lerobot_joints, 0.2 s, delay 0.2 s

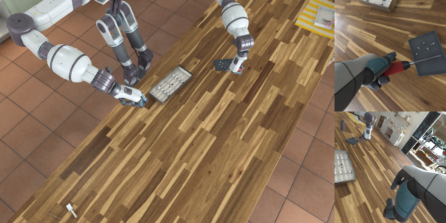R joints 70 96 -65 104 109 -44 -30, 558 -581 284, 0 0 -100, 86 51 0, 17, tips 25 32 133, 26 85 135, 9 55 93. L joints 87 22 -86 60 76 -64 -80, 875 118 74, 44 40 -81, 27 80 54, 0, tips 84 -118 98, 31 -41 84, 7 -41 72. Torso joints 522. Base. Camera 1125 -1093 1469, -30 42 -86, 82 58 0
{"right_j1.pos": 70.4, "right_j2.pos": 96.0, "right_j3.pos": -65.0, "right_j4.pos": 104.4, "right_j5.pos": 108.7, "right_j6.pos": -44.5, "right_j7.pos": -30.4, "right_grip.pos": 15, "right_thumb_x.pos": 24.5, "right_thumb_y.pos": 32.0, "right_thumb_z.pos": 133.0, "right_index_x.pos": 25.8, "right_index_y.pos": 84.7, "right_index_z.pos": 134.8, "right_middle_x.pos": 8.7, "right_middle_y.pos": 54.7, "right_middle_z.pos": 92.6, "left_j1.pos": 87.0, "left_j2.pos": 21.9, "left_j3.pos": -85.9, "left_j4.pos": 60.2, "left_j5.pos": 75.9, "left_j6.pos": -63.6, "left_j7.pos": -79.5, "left_grip.pos": 0, "left_thumb_x.pos": 83.8, "left_thumb_y.pos": -117.7, "left_thumb_z.pos": 97.9, "left_index_x.pos": 31.5, "left_index_y.pos": -40.8, "left_index_z.pos": 84.1, "left_middle_x.pos": 6.9, "left_middle_y.pos": -40.8, "left_middle_z.pos": 72.3, "t1.pos": 521.7, "forward.pos": 0.0, "left.pos": 0.0, "turn_left.pos": 0.0}

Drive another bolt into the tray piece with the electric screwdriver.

{"right_j1.pos": 70.4, "right_j2.pos": 96.0, "right_j3.pos": -65.0, "right_j4.pos": 104.4, "right_j5.pos": 108.8, "right_j6.pos": -44.4, "right_j7.pos": -30.5, "right_grip.pos": 15, "right_thumb_x.pos": 24.5, "right_thumb_y.pos": 31.8, "right_thumb_z.pos": 133.0, "right_index_x.pos": 25.8, "right_index_y.pos": 84.8, "right_index_z.pos": 134.9, "right_middle_x.pos": 8.8, "right_middle_y.pos": 53.9, "right_middle_z.pos": 92.9, "left_j1.pos": 87.3, "left_j2.pos": 22.0, "left_j3.pos": -85.8, "left_j4.pos": 60.5, "left_j5.pos": 76.1, "left_j6.pos": -64.1, "left_j7.pos": -79.4, "left_grip.pos": 0, "left_thumb_x.pos": 82.9, "left_thumb_y.pos": -117.3, "left_thumb_z.pos": 98.9, "left_index_x.pos": 31.7, "left_index_y.pos": -42.3, "left_index_z.pos": 79.2, "left_middle_x.pos": 6.8, "left_middle_y.pos": -47.0, "left_middle_z.pos": 69.8, "t1.pos": 521.8, "forward.pos": 0.0, "left.pos": -0.1, "turn_left.pos": 0.0}
